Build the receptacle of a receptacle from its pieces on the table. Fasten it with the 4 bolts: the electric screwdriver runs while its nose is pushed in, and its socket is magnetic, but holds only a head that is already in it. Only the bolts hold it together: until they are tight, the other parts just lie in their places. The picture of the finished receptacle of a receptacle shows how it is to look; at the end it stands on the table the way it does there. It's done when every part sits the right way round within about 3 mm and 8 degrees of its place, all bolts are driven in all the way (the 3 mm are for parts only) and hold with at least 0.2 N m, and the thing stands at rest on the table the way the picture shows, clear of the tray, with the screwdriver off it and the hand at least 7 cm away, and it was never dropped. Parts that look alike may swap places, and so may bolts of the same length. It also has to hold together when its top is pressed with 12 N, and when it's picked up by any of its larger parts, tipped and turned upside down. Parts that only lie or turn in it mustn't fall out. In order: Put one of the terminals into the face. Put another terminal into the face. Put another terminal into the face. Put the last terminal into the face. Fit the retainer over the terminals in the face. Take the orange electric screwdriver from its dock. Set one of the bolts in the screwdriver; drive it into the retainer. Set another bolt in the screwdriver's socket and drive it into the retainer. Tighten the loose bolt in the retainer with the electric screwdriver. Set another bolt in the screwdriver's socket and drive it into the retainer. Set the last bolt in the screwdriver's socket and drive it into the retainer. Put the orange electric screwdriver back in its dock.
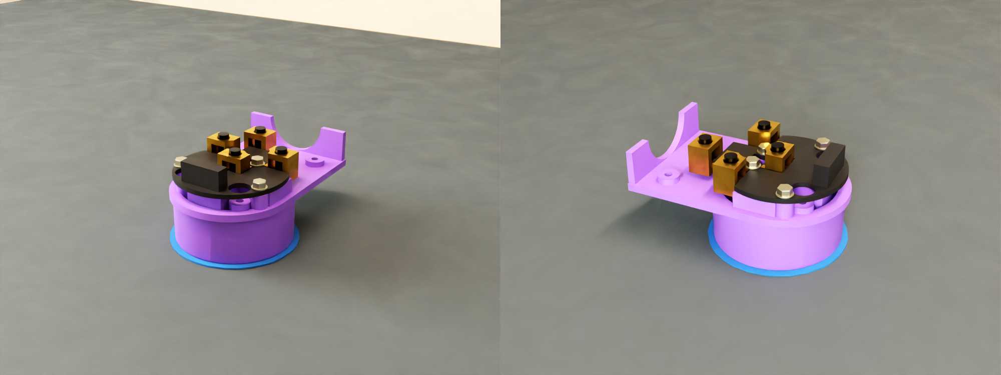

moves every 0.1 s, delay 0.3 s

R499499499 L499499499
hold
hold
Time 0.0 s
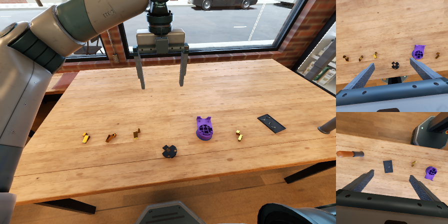C546 R637556346500600500401500489128e651502263 L495565349500600500599500511128e417527332

hold
R499498498
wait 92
R499499499
hold
L499500498
hold
R499499498e503496502 Le499498502
hold
Re505492502 Le498494502
hold
Re505490502 Le498493502
R499500499e506490502 L499500499
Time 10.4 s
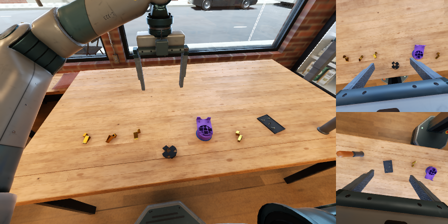C546 R637557346500600500401500489128e651503263 L495567349500600500599500511128e417528332

Re506488502
Re507488503 L499500499
Re506489503
Re506488503
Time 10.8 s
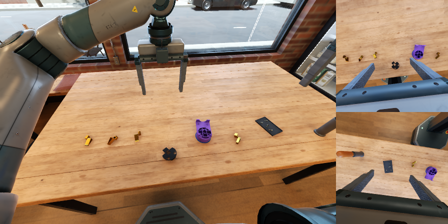C546 R637563346500600500401500489128e653506263 L495573349500600500599500511128e416532332

Re506487503
Re506487503
Re505486503
Re505486503
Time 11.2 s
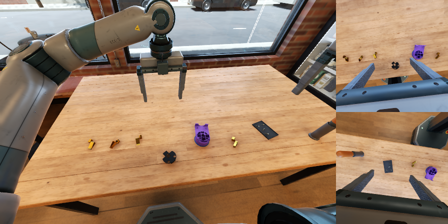C546 R637572346500600500401500489128e655511263 L495582349500600500599500511128e415538333

Re505485503
Re505485503
Re504485503
Re504485503
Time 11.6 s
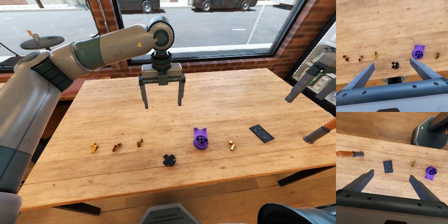C546 R637582346500600499401500489128e657516263 L495592349500600500599500511128e414544333

Re504485504
Re503486504
Re503486504
Re502486504
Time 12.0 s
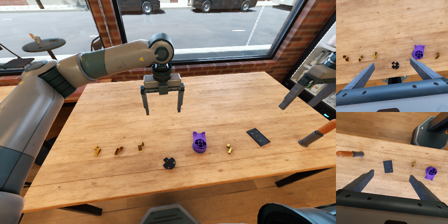C546 R637592346500600500401500489128e659522263 L495601349500600500599500511128e413550333

Re502486503 L499498499
hold
Re501487503 Le500493499
R499498498
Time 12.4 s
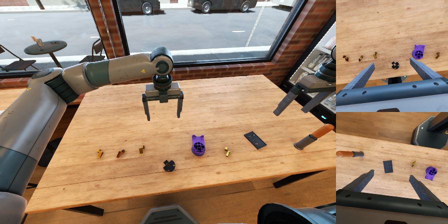C546 R637601346500600499401500489128e660527264 L495611349500600500599500511128e413556333

Re501486504 Le501493499
hold
Re501490503 L499498499
R500498498
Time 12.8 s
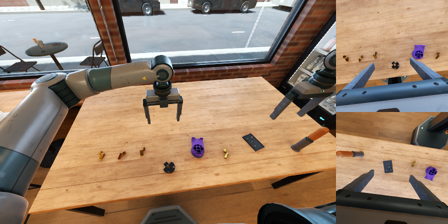C546 R637607346500600500401500489128e660529264 L495616349500600500599500511128e412559332

hold
hold
hold
hold
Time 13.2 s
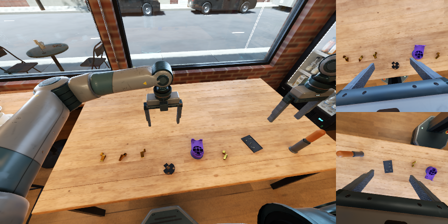C546 R637612346500600500401500489128e660531265 L495621349500600500599500511128e412562332

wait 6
B499498499
B496489493
B492476485
B487463477
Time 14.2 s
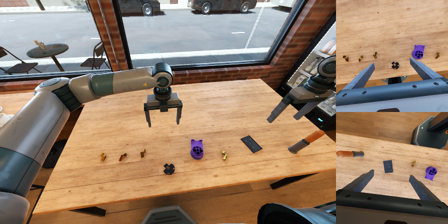C546 R637612346500600500401500489128e661532265 L495622349500600500599500511128e412563332

B483454471
B481448467
B481447467
B482451469
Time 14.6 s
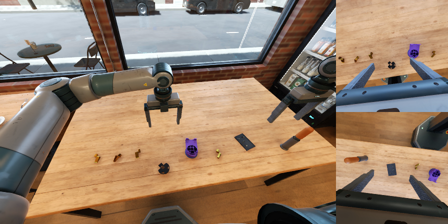C546 R638611345501600499401501489128e663532264 L496622348501600500599499511128e415563331

B485459474
B490471481
B495485490
hold
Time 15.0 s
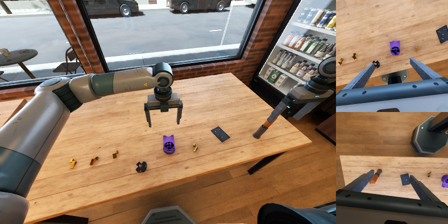C546 R636613346499600500401499489128e659532265 L495622348500600500599500511128e410563332

hold
L498499499
hold
hold
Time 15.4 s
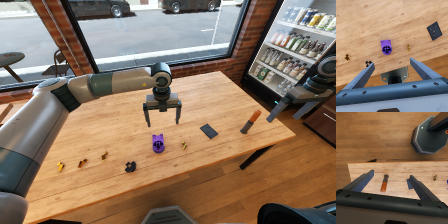C546 R635612346500600500401500489128e659531266 L494622349500600500599500511128e409563332

hold
hold
hold
hold
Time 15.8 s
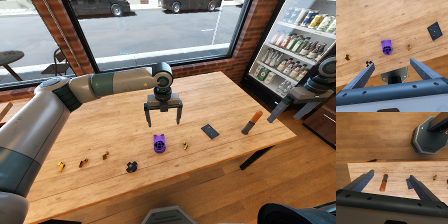C546 R637612346500600500401500488128e661532265 L495622348500600500599500511128e412563332

hold
hold
hold
hold
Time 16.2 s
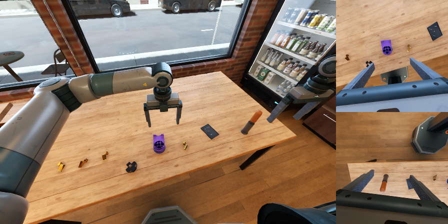C546 R637612346500600500401500489128e661532265 L495622349500600500599500511128e412563332

hold
hold
hold
hold
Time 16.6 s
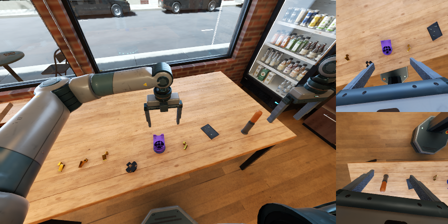C546 R637612346500600500401500489128e660532265 L495622348500600500599500511128e412563332

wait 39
R499499497
R499501496500501500500
R499503495500502501500
R500506494500503501500
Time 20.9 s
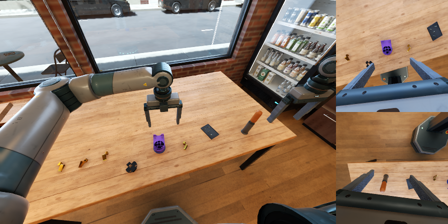C546 R637612346500600500401500489128e661532265 L495622348500600500599500511128e412563332

R499508493500503501500
R499510492499504502500
R497513490499504502500
R495515490499505503500
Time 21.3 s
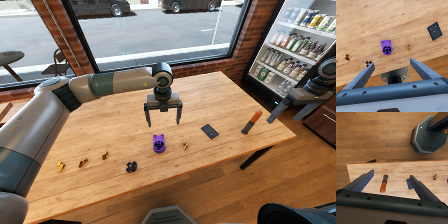C546 R637614345499600500400499491128e661533264 L495622348500600500599500511128e412563332

R493518489499505503500e503519496
R491519490499506503500e503523497
R488522490499506504500e503529498
R485523491499505504500
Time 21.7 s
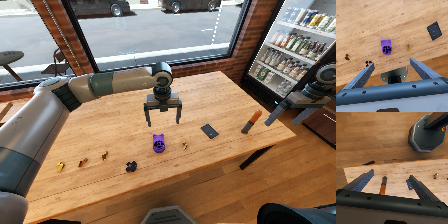C546 R636618343496600499400496496128e662537263 L495622349500600500599500511128e412563332

R481525492498505504500
R477526494498504504500
R472526496498504505500e499542507
R469525498498504505500e497539509
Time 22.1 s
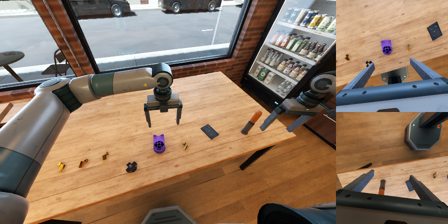C546 R632627340492600498400492502128e663544262 L495623348500600500599500511128e412563332

R464525500498503505500e495537513
R460524502498502504500e493536518
R457523503498501504500
R454520505e490532525
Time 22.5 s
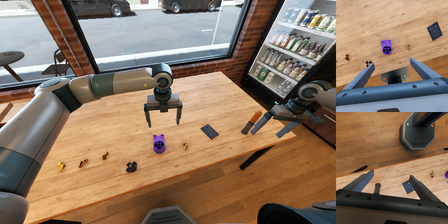C546 R623636339486599496401487507128e662555263 L495623349500600500599500511128e412563332

R452517507499499503500e488528528
R451514508499498502500e486524531
R450511509499497502500e484521533
R450509509500497501500e483518535
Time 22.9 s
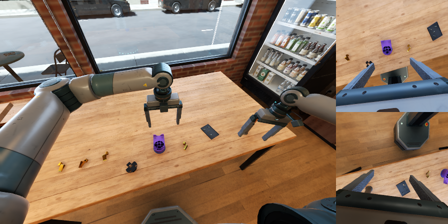C546 R610643341482598494402483509128e660565269 L495622349500600500599500511128e412563332

R451507509500496500500e482515537
R452504509501496499500e481511538
R455501510501496498500e480507538
R457498509501496497500e479502538
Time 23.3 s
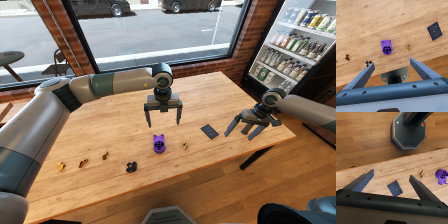C546 R594647345481598492402481506128e656572279 L495622348500600500599500511128e412563332

R460497509502495497500e479499537
R463495508502495496500e479496536
R466494508503495496500e480494534
R470493508503496495500e480491532
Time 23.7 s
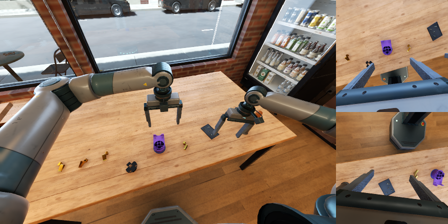C546 R580648348484598492401484501128e650575291 L495622348500600500599500511128e412563332

R474493508503496495500e481489530
R477492507503496495500e482488528
R480492506503496495500e483488525
R484492505503497495500e484488522
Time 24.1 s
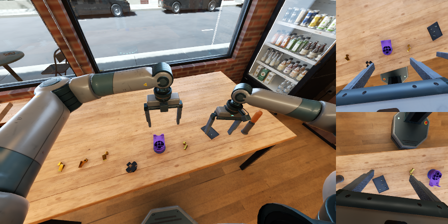C546 R569647351489599494401489496128e644573302 L495622348500600500599500511128e412563332

R486492505503497496500e486488519
R489493504503498496500
R491494504502498497500e489490514
R493495503502498497500
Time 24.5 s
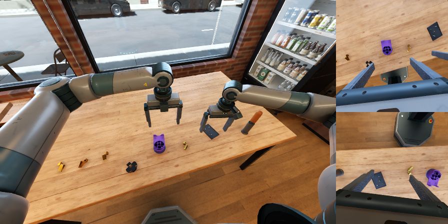C546 R563644354495600497401495491128e639569310 L495622348500600500599500511128e412563332

R494496502
R496497500501499498500e494495507
hold
R499498499
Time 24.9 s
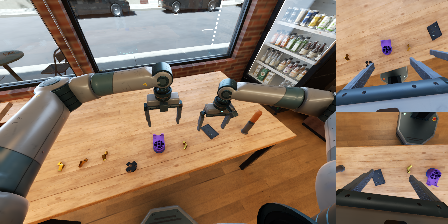C546 R560643355499600499401499489128e635565315 L495622348500600500599500511128e412563332

R499498499
hold
hold
hold
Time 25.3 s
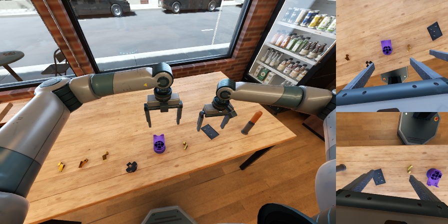C546 R560642356500600499401500488128e634564316 L495622348500600500599500511128e412563332

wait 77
L499499499500500500496
R500495500 L501503499500501499500
R501489502 L504509499499503498481
R504477505 L511520499499507496500
R507465507 L517532500498511494481
R509454509 L524544501497515492500
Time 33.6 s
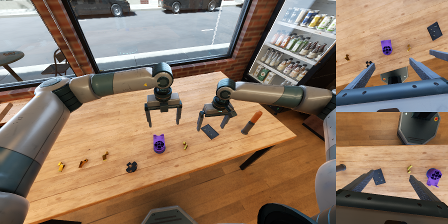C546 R560642356500600499401500488128e634564316 L495622348500600500599500511124e412563332

R510447509 L529551500497518490482
R509449508 L531556500497519489500
R507456507 L532558500498520488481
R505469504e500485501 L532559501499520488500
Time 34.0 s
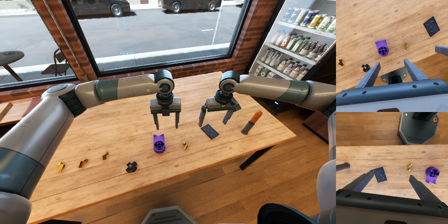C546 R562633358500600500401500488128e635560315 L500631349505600497600495501086e414570331

L533559502499520488481
L533558502500520487500
L532557503500519487491
R499499499 L529552503501517488500
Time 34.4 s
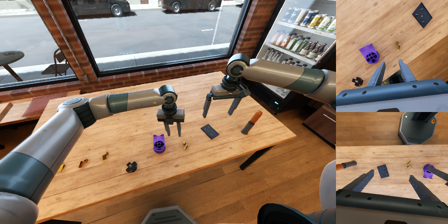C546 R565618361500600500401500488128e636553315 L511650349516598491596482479049e419583329

L523544502501514490500
L517532501502510492500
L510520500502507495500
hold
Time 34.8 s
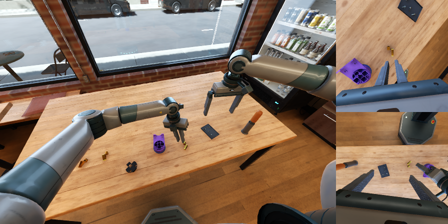C546 R565616361500600500401500488128e636552315 L521668350526595485586469459021e426595325

L502503500
L500500500500500499500
hold
hold
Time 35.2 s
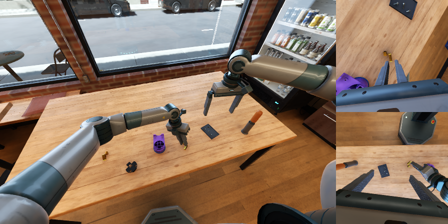C546 R565616361500600499401500488128e636552315 L526677350531593483579464451021e430600323

hold
hold
hold
hold
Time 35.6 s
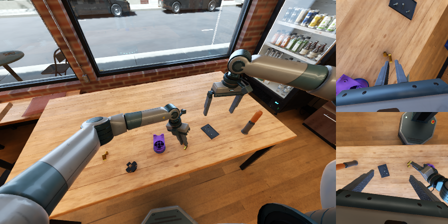C546 R565616361500600499401500488128e636552315 L526678351532593483579464451021e430601323

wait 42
L500504499
L502509500
L503516501
L505521501
L506521499
L506519498
L504513498
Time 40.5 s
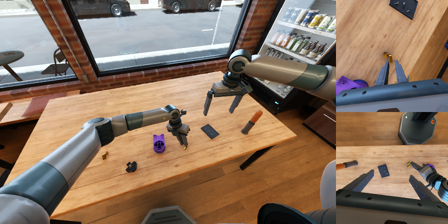C546 R565616361500600499401500488128e636552315 L527680351532593483579464451021e432602323

L502509498
hold
hold
hold
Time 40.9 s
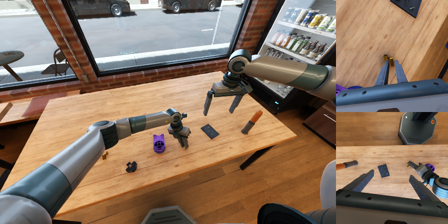C546 R565616361500600499401500488128e636552315 L529687351532593482579464451021e435605321

L500499499500499500479
hold
hold
hold
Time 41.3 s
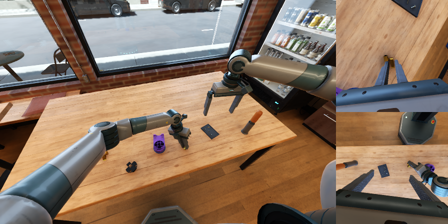C546 R565616361500600499401500488128e636552315 L529688351532593483579464451021e436605321

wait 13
L499498498
L499494499
R497499499500500500497 L499488499
R491501498499499502500 L500478499
R481504498496497504484 L498471499501501500500
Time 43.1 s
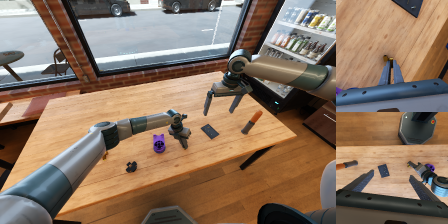C546 R565616361500600499401500488128e636552315 L529688351532593483580464452009e436605321

R467509497493495507500 L494465498502501498500
R453512497490493510486 L486462497505502496500
R441515495487492513500 L474461495509503492500
R434516494486490515485 L463462493513505489500
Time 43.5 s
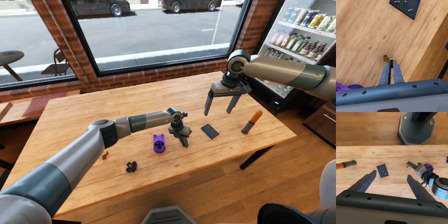C546 R563617361498600498401498487110e635552316 L529683351532593483580464451009e434603322

R432517494485490516500e461523528 L453463491517506486500e418499478
R433517494486490516485 L448464489519506485500
R434517495486490517500 L447465488521506485500
R434517494487491518485 L447465488522506485500
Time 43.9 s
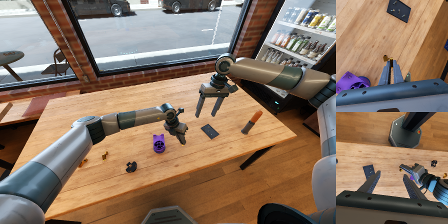C546 R546622360486598484403483480081e626557324 L523671350538592491576463446009e419599322

R433518494487491519500 L447465487522505486500
R433518494488492519485 L448466488522505487500
R433518495488492519500e450536515 L454471489519504489500
R437518496489493518493 L463477491516503492500
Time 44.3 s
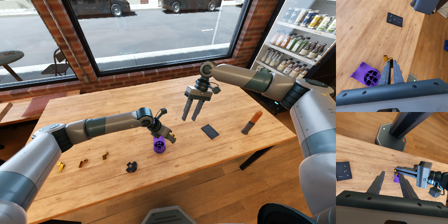C546 R525628359471590466411462474051e614566332 L506660347553585508566465433009e392599312

R445516497491494516500 L476485494510502495500
R457513498493495513500 L487492497506501497500
R472507498496497509500
R484503499498499506500
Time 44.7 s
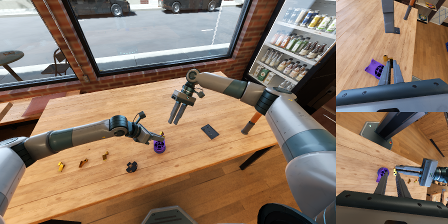C546 R504634358458576451424441473029e599578338 L491650344564573523558474423009e370597296

hold
hold
R500499498500500500500
hold
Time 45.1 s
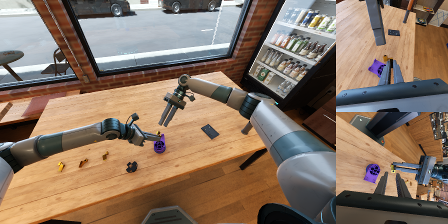C546 R492637358451567444433430474029e589585339 L488648344566570526557476421009e366596292

hold
hold
hold
hold
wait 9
